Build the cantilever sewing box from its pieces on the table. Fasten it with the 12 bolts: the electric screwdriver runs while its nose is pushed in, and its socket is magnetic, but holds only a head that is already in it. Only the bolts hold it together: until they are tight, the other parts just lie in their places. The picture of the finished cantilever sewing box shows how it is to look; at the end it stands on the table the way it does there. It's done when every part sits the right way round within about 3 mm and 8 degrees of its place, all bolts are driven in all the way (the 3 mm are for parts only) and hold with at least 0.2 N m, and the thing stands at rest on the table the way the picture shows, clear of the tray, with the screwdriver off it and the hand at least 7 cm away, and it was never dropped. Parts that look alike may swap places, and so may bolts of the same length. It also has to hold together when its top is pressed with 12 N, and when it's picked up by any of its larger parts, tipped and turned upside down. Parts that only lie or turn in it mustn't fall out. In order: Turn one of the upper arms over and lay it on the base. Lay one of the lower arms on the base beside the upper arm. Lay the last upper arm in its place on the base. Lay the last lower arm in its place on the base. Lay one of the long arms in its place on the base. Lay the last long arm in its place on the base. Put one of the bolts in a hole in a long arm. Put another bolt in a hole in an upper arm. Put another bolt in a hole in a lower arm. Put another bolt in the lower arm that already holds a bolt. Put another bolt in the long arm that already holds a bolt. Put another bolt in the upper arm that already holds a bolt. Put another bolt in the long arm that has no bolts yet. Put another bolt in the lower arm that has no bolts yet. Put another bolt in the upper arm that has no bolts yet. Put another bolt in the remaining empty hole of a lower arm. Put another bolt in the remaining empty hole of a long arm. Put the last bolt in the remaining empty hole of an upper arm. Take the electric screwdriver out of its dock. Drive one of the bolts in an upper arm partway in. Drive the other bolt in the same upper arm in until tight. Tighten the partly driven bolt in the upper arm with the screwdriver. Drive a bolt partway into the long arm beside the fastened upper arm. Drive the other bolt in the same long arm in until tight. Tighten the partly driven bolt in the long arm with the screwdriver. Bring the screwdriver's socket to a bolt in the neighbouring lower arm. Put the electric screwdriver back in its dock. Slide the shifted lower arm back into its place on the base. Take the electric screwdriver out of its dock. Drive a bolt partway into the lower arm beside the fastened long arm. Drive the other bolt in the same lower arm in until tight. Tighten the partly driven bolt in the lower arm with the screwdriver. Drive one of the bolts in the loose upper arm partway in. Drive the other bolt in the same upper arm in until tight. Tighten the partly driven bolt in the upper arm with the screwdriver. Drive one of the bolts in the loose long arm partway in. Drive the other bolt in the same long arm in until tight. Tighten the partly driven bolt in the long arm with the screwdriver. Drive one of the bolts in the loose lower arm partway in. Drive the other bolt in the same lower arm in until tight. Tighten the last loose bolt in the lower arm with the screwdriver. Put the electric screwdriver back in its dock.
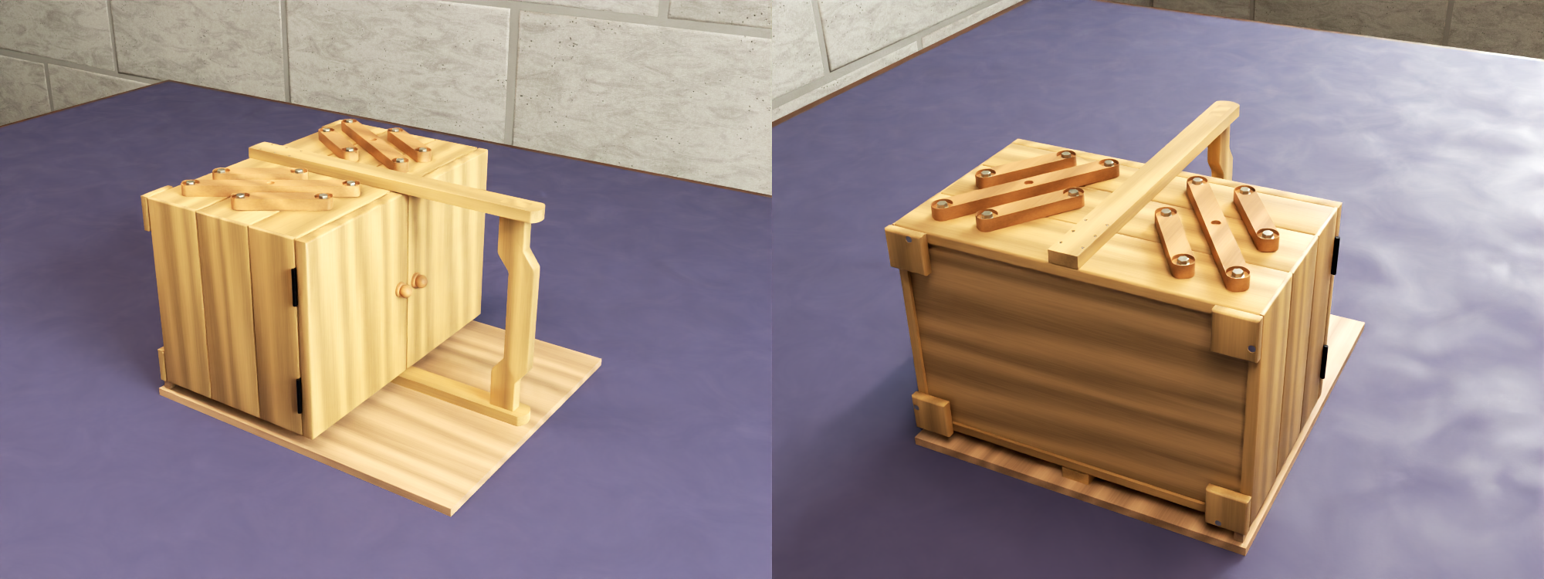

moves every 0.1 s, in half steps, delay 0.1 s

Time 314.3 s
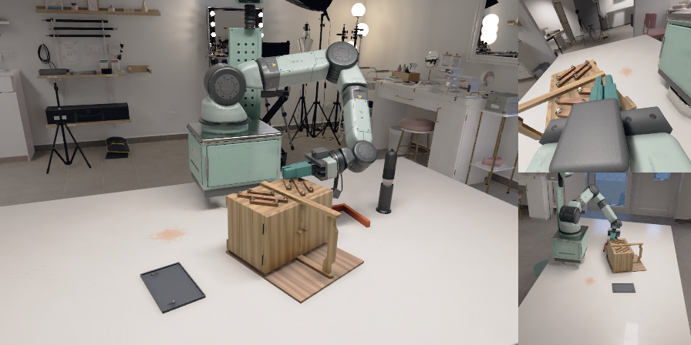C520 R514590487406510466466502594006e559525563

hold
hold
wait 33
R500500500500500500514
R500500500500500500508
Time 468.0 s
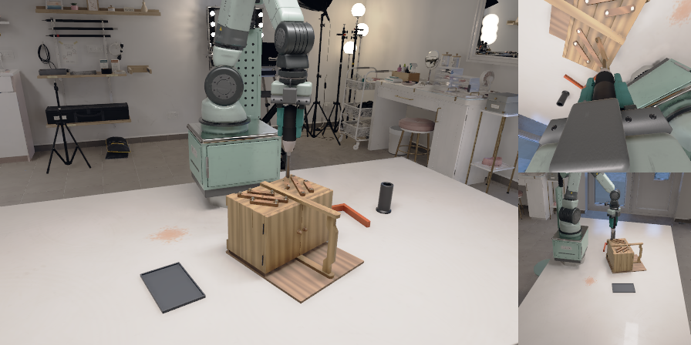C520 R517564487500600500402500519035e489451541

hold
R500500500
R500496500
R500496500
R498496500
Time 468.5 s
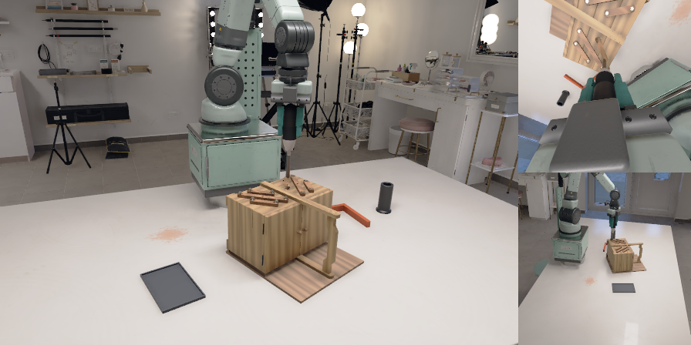C520 R517564487500600500402500519035e488451541

R496498499
R496498499
R496498499
R496498499
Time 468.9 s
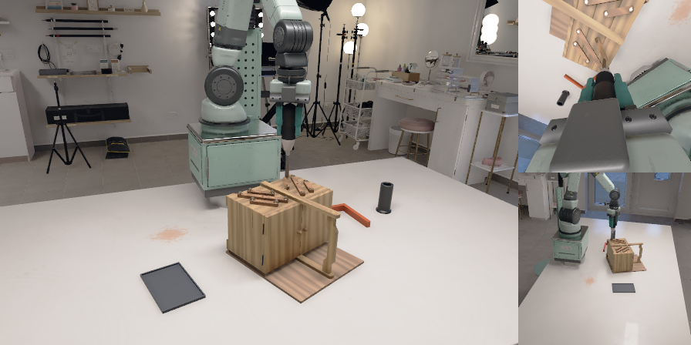C520 R516563487500600500402500519035e487451541

R494498499
R494500499
R496502499
R498506500
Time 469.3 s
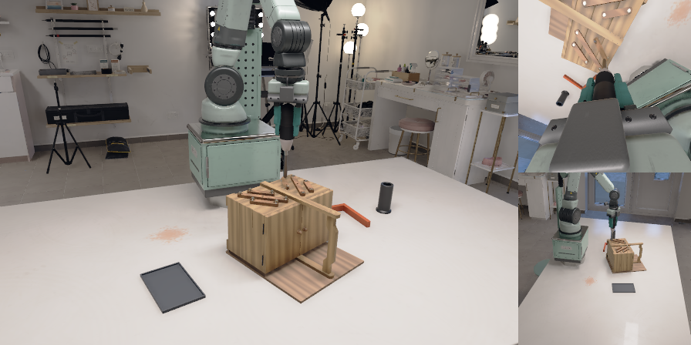C520 R515564487501600500402501519035e486451541

R500510500
R500512500e528504504
R500512500
hold
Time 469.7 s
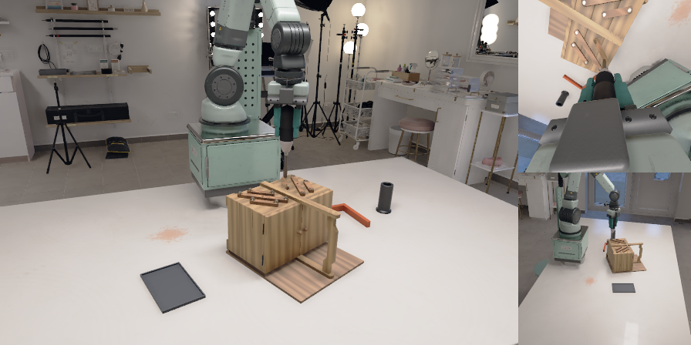C520 R515565487501600500402501519035e488451541

R498510500
hold
hold
hold
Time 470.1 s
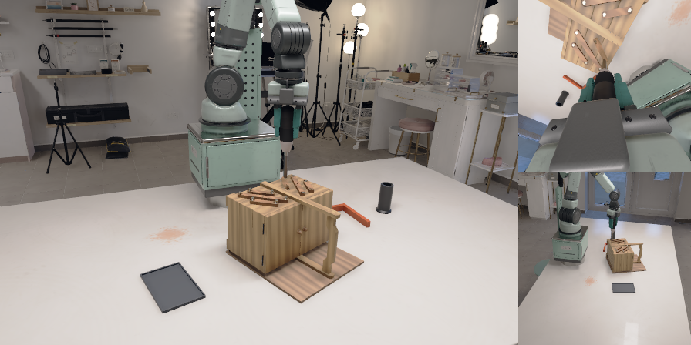C520 R515565487501600500402501519035e489451542

hold
hold
R498512502
hold
R500498500500500500500
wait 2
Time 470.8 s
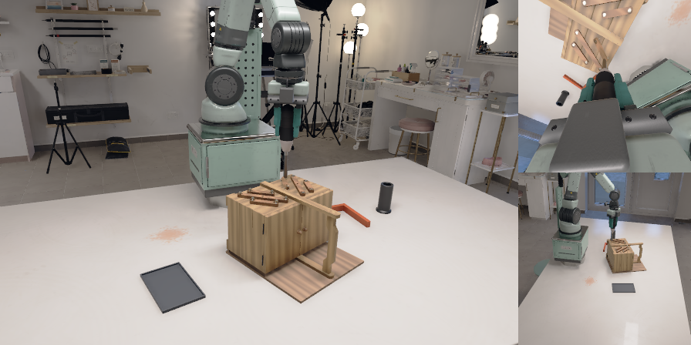C520 R515564487501600501402501519035e488451542

hold
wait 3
R498504502498500500500
hold
hold
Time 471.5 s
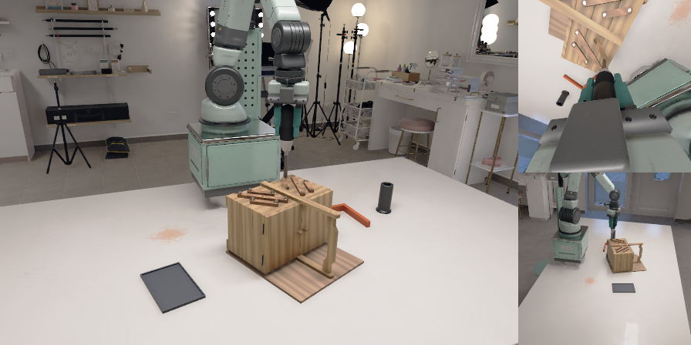C520 R515564487501600500402501519035e487451542

hold
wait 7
R498508498
R498514498
hold
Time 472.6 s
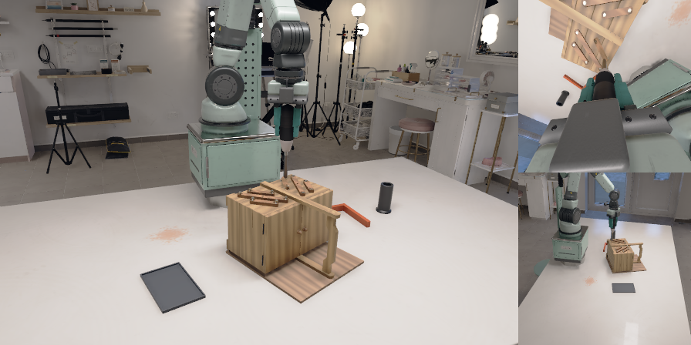C520 R515564487501600500402501519035e487451542

R500510500498500502500
R498510502
hold
R497510503
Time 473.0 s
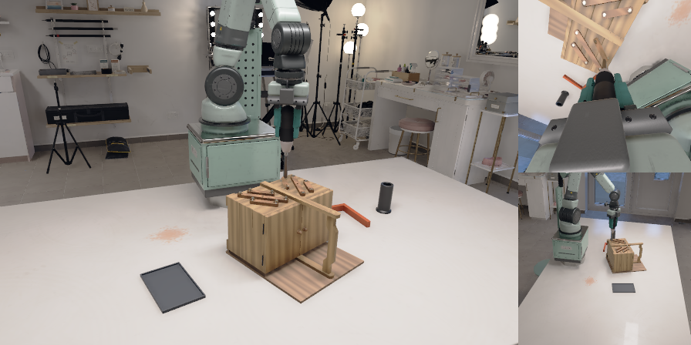C520 R515565487501600500402500519035e489451541

hold
R494508501
hold
R496510499
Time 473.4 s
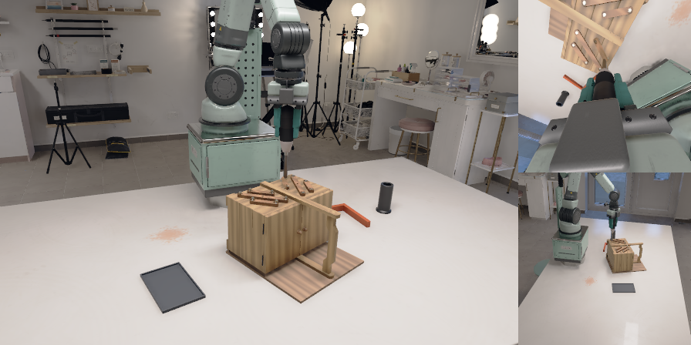C520 R515565487501600500402501519035e488451541

hold
R498510500
hold
hold
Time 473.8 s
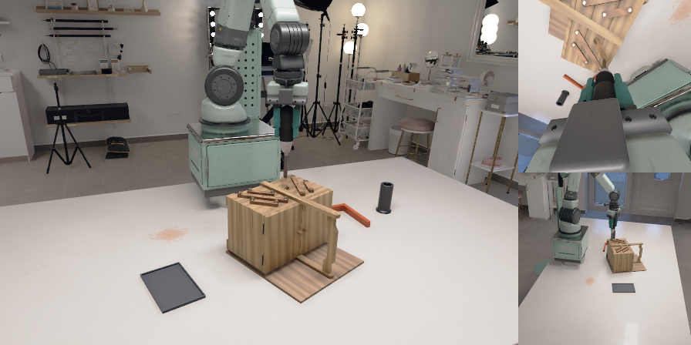C520 R515565487501600500402501519035e488451541

hold
hold
hold
hold
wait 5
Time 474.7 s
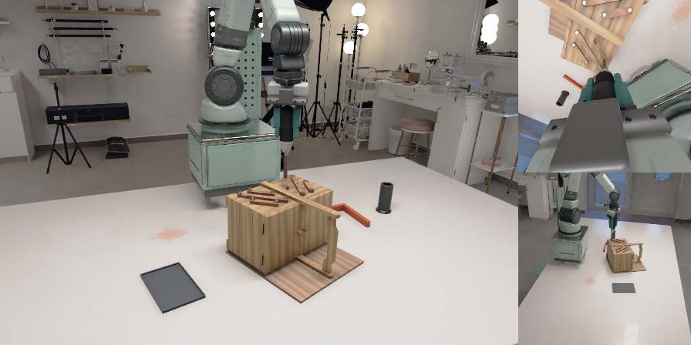C520 R515565487501600500402501519035e488451541

hold
hold
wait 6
R498510498
hold
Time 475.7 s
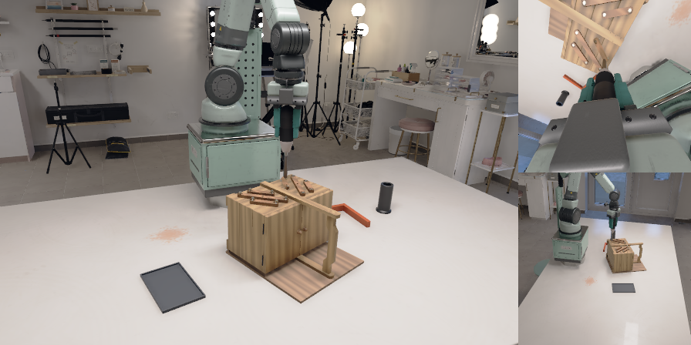C520 R515565487501600500402501519035e488451541

hold
R498508500
R498508502
hold
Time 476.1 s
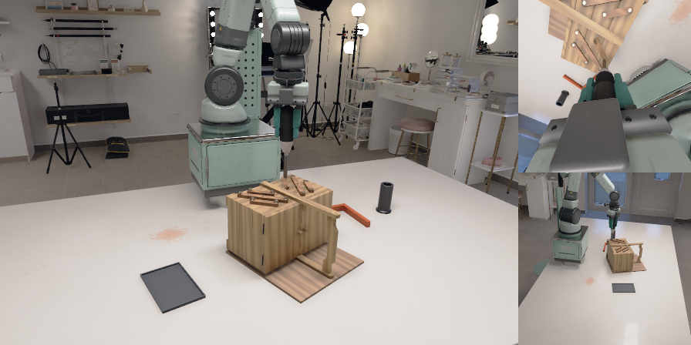C520 R515565487501600501402501519035e489451541

R495508503
hold
R494508501
R494508499
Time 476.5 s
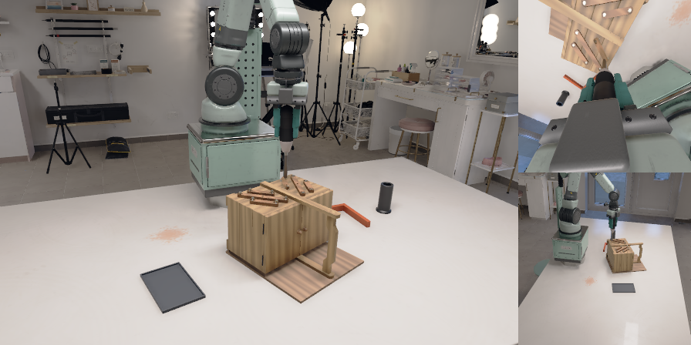C520 R515565487502600500402502519035e487451541

R495508497
hold
R497508497
R500510498
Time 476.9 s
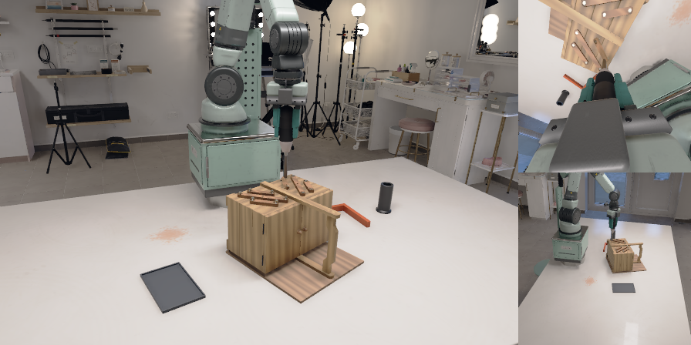C520 R514565487502600501402502519035e488451541

R498510500
hold
hold
hold
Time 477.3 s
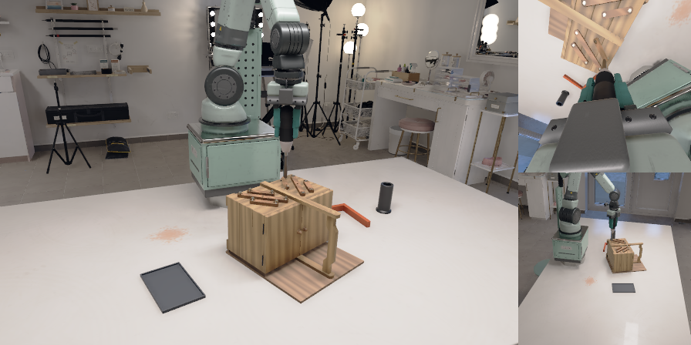C520 R515565487501600501402501519035e488451541

hold
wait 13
R498510498
hold
hold
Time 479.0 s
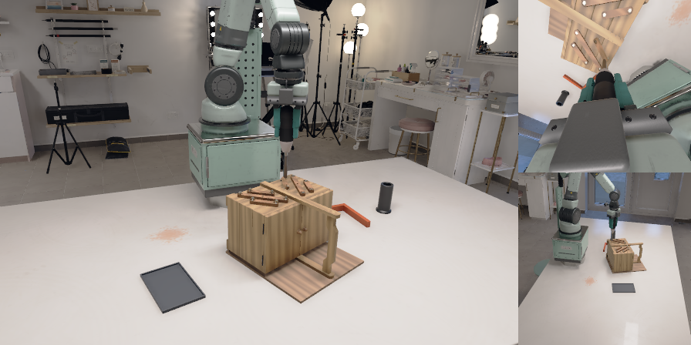C520 R515565487501600501402501519035e488451541

R498510500
hold
hold
R496510501
hold
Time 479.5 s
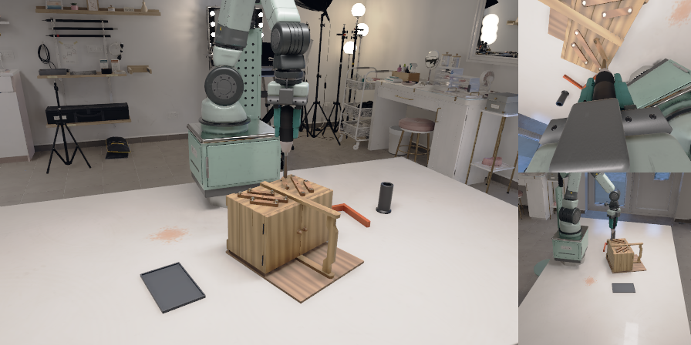C520 R515565487501600501402501519035e489451541

hold
R496510499
hold
R497510497
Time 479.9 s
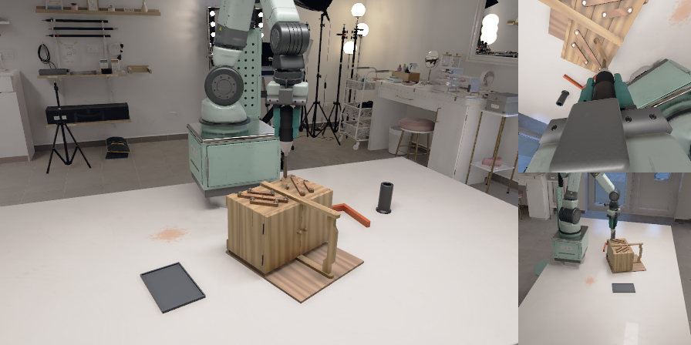C520 R514565487502600501402501519035e488451541

hold
R498510498
R498510500
hold
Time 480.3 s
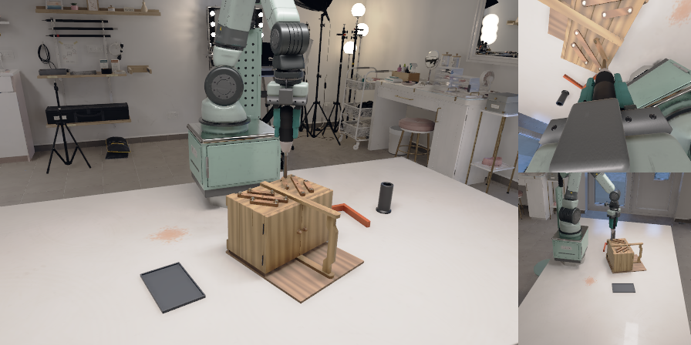C520 R515565487501600501402501519035e489451541

hold
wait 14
R498510498
R497510497
R499510496
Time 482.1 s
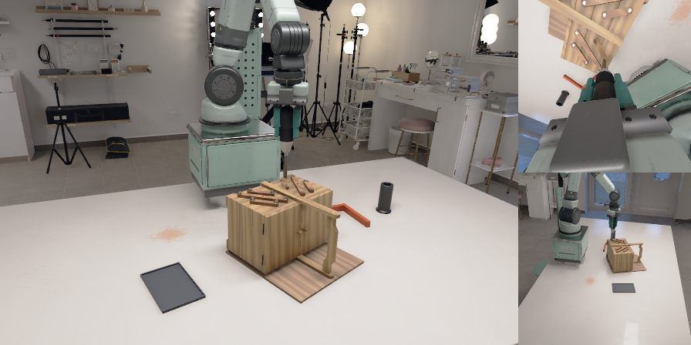C520 R515565487501600501402501519035e489451541

R500510498
R500508502
R499508504
hold
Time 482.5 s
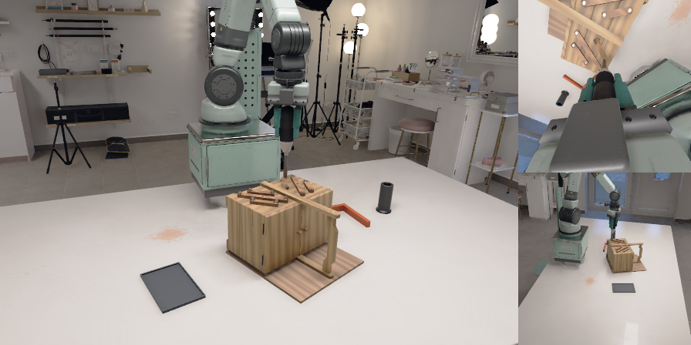C520 R515565487501600501402500519035e489451541

R495508503
hold
R494508499
R493508497
